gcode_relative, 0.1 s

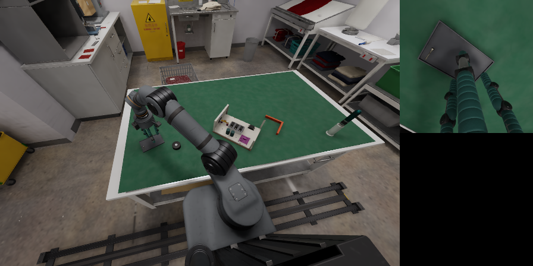R 573 343 51, -1 1 -100, 99 15 -1, 59. Base. Camera 12 153 766, 58 -13 -80, -22 -98 0

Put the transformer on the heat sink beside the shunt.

G91 G1 X0.1 Y0.0 Z0.9 A0.0 B0.0 C0.0 S58.8
